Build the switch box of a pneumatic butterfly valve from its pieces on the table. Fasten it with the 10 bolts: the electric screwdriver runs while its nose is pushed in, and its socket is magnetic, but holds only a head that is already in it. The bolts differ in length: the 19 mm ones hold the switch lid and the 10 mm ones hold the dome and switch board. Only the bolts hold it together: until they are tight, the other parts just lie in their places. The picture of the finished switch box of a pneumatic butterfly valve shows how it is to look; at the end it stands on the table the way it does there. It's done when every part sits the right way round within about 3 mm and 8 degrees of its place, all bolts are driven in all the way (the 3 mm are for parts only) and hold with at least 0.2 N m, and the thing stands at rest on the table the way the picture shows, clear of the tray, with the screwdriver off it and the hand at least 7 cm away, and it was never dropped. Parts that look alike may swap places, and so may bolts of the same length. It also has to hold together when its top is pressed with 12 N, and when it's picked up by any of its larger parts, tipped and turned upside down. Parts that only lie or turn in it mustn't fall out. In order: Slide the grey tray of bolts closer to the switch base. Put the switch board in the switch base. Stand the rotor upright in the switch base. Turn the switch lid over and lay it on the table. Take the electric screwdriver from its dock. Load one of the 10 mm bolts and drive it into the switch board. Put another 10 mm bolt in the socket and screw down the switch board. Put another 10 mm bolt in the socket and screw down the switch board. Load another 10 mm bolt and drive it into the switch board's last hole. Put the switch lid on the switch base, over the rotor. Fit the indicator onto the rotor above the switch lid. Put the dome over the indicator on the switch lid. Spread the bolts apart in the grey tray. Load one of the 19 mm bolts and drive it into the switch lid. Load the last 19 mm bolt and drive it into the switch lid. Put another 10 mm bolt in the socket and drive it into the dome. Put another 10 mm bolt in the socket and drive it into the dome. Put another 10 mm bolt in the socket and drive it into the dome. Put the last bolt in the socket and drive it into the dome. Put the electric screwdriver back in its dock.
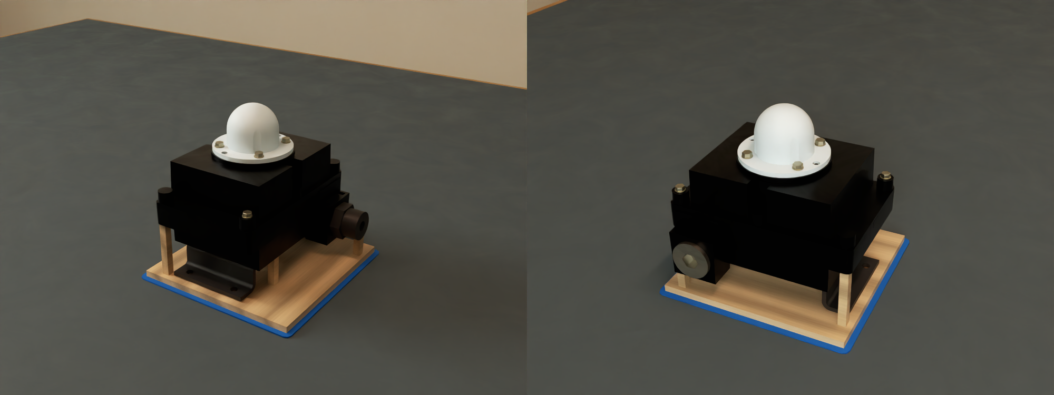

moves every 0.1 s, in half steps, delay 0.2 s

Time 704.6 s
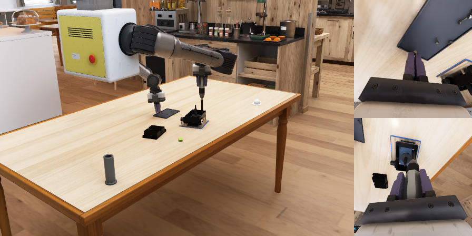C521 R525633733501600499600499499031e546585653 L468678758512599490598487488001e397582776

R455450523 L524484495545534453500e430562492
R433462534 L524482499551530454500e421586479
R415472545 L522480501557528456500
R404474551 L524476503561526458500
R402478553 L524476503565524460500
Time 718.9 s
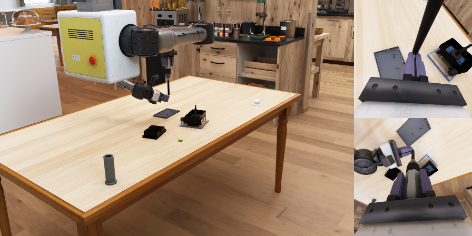C521 R479612756502600500584498555031e526559688 L481659755582537544548498412001e375606769

hold
hold
L500500500500500500515
L500500500500500500508
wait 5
L494502498
L488504496
R500498500498500498500 L486506494
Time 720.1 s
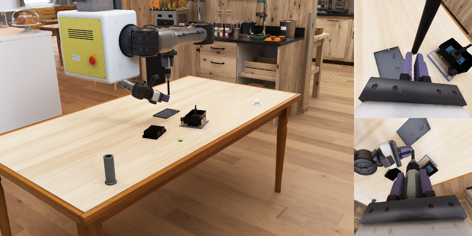C521 R479612756501600501584498555031e526560688 L481659754582537544548498412009e375606769

L488506494
hold
hold
hold
hold
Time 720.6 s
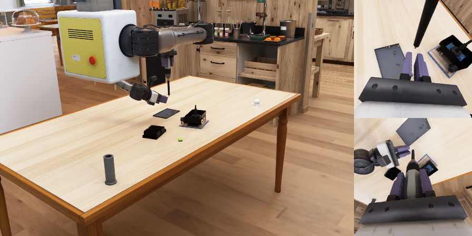C521 R479612756502600500584498555031e525559689 L478660753582537544548498412009e373607768

hold
hold
hold
hold
hold
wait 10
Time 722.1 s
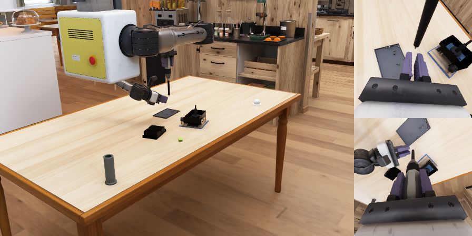C521 R479612756502600500584498555031e525559689 L479660753582537544548498412009e374607768

hold
hold
hold
hold
hold
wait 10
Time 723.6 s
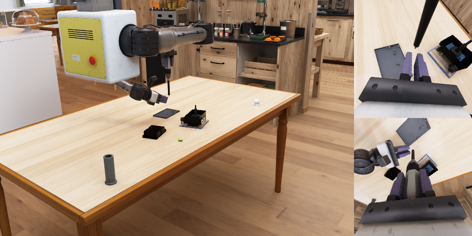C521 R479612756502600500584498555031e525559689 L479660753582537544548498412009e374607768

hold
hold
hold
hold
hold
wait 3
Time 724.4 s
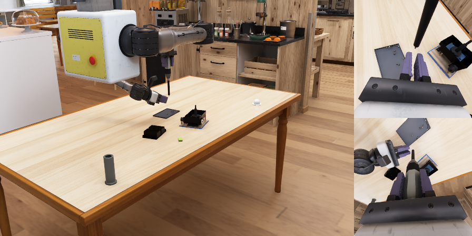C521 R479612756502600500584498555031e525559689 L479660753582537544548498412009e374607768

hold
hold
hold
R508498496500504500500 L500504502494498508500
R522500489500510500500 L498508506485496518500
R545502477500522500500 L500514512469488529500
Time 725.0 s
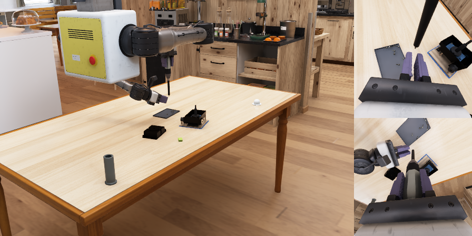C521 R480612756502600500584498554031e526559688 L478660753581539544548497412009e374606769

R567502468500534500500 L499522516453478541500
R581504457500542500500 L499524516439464542500
R590506451500546500500 L498522514433450536500
R590510449500546500500e556500432 L496522514435436526500
R588512451500544500500 L494520512439428518500e526502495
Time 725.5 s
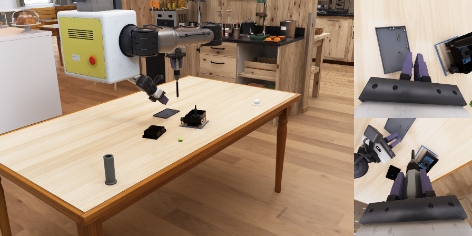C521 R494613749502600500595498531031e534560680 L478665757558573536566483427009e380599772

R575516458500538500500 L494516512446420512500
R557522470500530500500 L496512510454416509500
R533540483498518500500 L496514510460412507500
R514548494 L496512510466410503500
R502552500 L498510510472408501500
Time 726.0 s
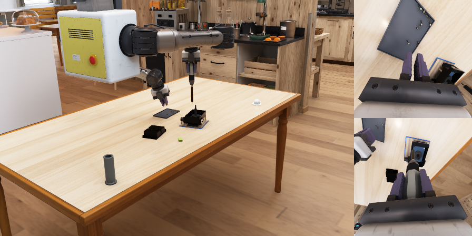C521 R513619739502600499600498497031e546563664 L478669761525594521596473506009e387602770

R500552502 L498510510476406501500
R500542500 L500508508478406501500e515522482
R502528500 L500508510482404501500
R502512500 L500506512484402499500
R500504500 L502506508486402500500
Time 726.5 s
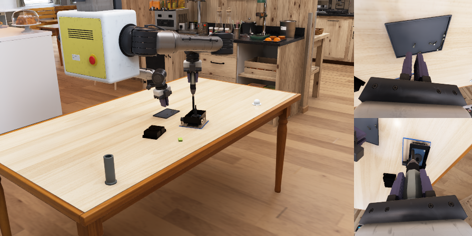C521 R513631739502600499600498497031e545568664 L477671765510598514565483574009e390608766

L500506508488402500500
L500506506492404498500
L500506508494402498500
L500508508496402498500e509522482
L502506506496402498500
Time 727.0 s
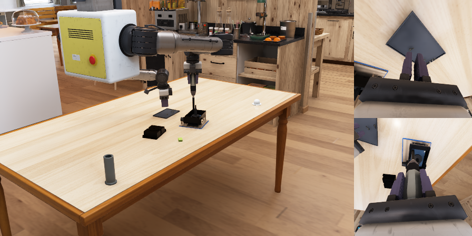C521 R514632739502600499600498497031e545570664 L475673768501600508485492599009e392614760

L502504508496404498500
L502504506498402498500
L500506506500402498500
L502506506500402496500
L502504506500402494500e507518476
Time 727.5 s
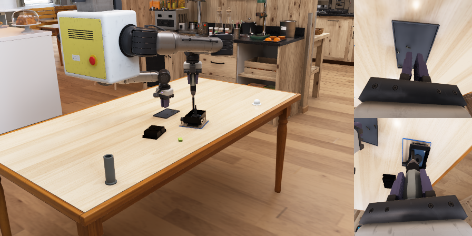C521 R514632739502600499600498497031e545570664 L473674769497600504415496552009e395620755

L502504508500404496500
L502504508502408496500
L500506506502424498500
L500504502502448498500
L500502502500472500500
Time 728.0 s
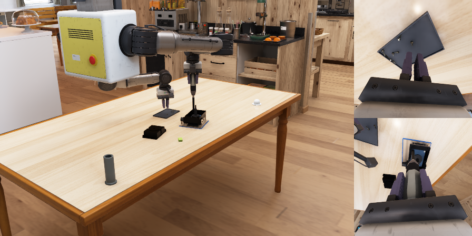C521 R514632739502600499600498497031e545570664 L473676769498600503406499466009e397626747

hold
L502498500500498500500
hold
L500500500
hold
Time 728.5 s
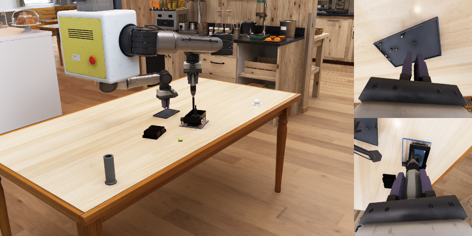C521 R514632739502600499600498497031e545570664 L473676769498600502411499455009e398627745

hold
hold
hold
hold
hold
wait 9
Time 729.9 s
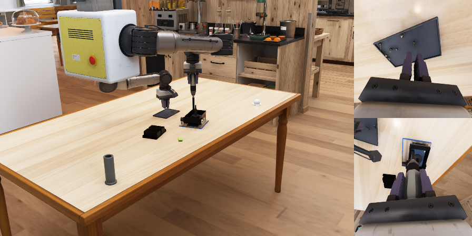C521 R514632739502600499600498497031e545570664 L473676769498600502411499455009e398627745

hold
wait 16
L500502500
L500512502500502500500
R500500500 L500526504
L502538506500504498500
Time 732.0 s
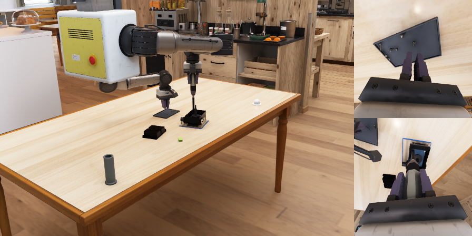C521 R514632739502600499600498497031e545570664 L473676769498600502411499455009e398627745

R500502500 L502540504500504498500
R500502500 L500532504500504500500
R500502500 L498518502
R500502502 L500510502
R500502502 L500506500
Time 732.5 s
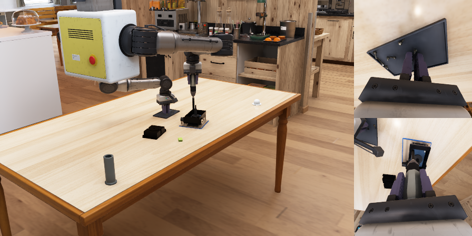C521 R513633739502600499600498497031e545570664 L473685770499600502409500458009e399628744

R500504500 L500506500
R500504500502500500500 L500504500500500500491
hold
hold
hold
hold
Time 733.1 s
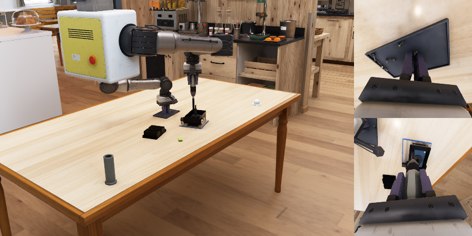C521 R513633739502600499600498497031e545570664 L473686770499600502409500458009e399628743

hold
hold
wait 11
R500502498
R500498498
R500496498
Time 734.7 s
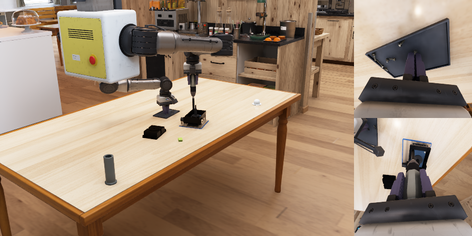C521 R513633739502600499600498497031e545570664 L473686770499600502409500458001e399628743

hold
R500494500
R500496500
R500500500
hold
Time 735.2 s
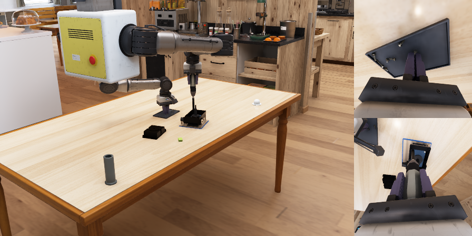C521 R513633739502600499600498497031e545570664 L473686770499600502409500458001e399628743

R500502500
R500502500
R500502500
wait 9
R500500500
R500496500
R500494498
hold
hold
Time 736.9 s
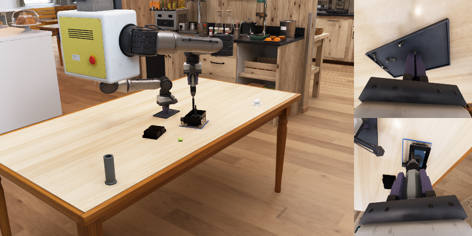C521 R513633739502600499600498497031e545570664 L473686770499600502409500458001e399628743

R500500500
hold
R498502500
R498504502
hold
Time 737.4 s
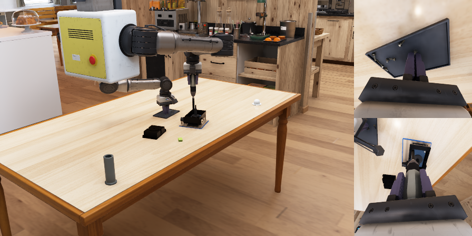C521 R513633738502600499600498497031e545570664 L473686770499600502409500458001e399628743

R500504500
hold
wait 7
R500500498
R500496498
R500496498
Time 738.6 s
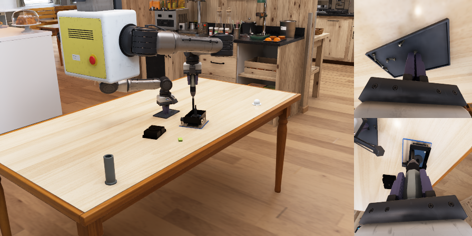C521 R513633739502600499600498497031e545570664 L473686770499600502409500458001e399628743

R500494498
R500496498
R500498500
R500502500
R500504500
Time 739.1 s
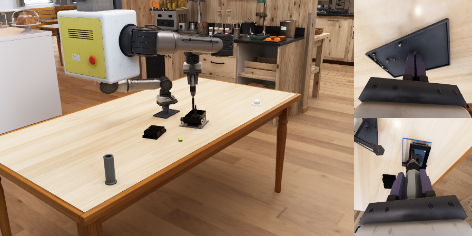C521 R513633738502600499600498497031e545570663 L473686770499600502409500458001e399628743

R500504500
R500502500
hold
hold
hold
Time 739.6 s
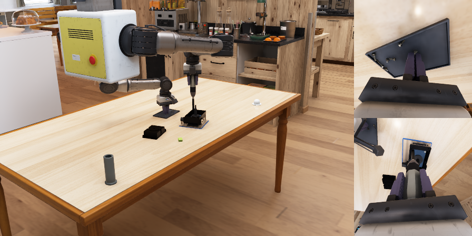C521 R513634738502600499600498497031e545571663 L473686770499600502409500458001e399628743

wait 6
R500502500
R500506500
R500508500
R500506498
R500508498
R498510496
hold
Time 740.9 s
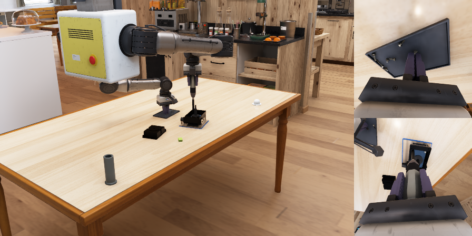C521 R513635738502600499600498497031e545571664 L473686770499600502409500458001e399628743

R498508496
R500510496
hold
R498510496
hold
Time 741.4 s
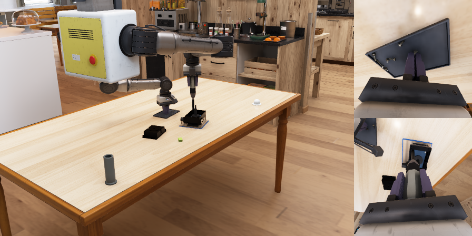C521 R513635738502600500600498497031e545572663 L473686770499600502409500458001e399628743

hold
R500510498
hold
hold
R498510496
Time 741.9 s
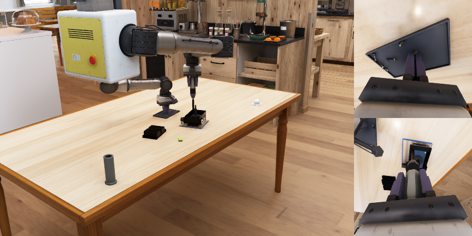C521 R513636738502600500600498497031e545572663 L473686770499600502409500458001e399628743

hold
hold
R498510496
hold
hold
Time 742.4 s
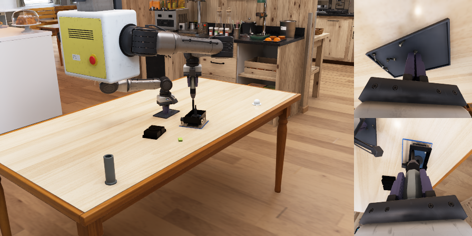C521 R513636738502600500600498497031e545572663 L473686770499600502409500458001e399628743

R498512496
hold
hold
hold
hold
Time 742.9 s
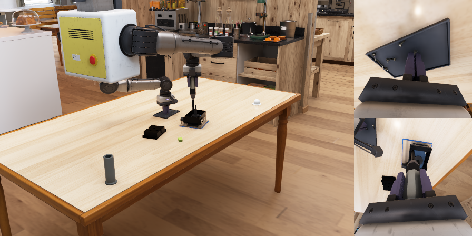C521 R513636738502600500600498497031e545572663 L473686770499600502409500458001e399628743

hold
hold
R500512498
hold
hold
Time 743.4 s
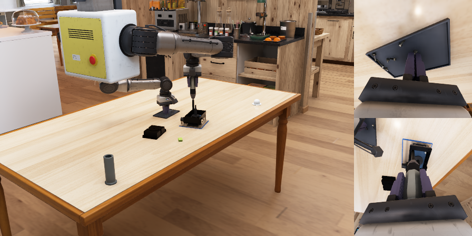C521 R513636738502600500600498497031e545572663 L473686770499600502409500458001e399628743

hold
hold
R498510496
hold
R498512496
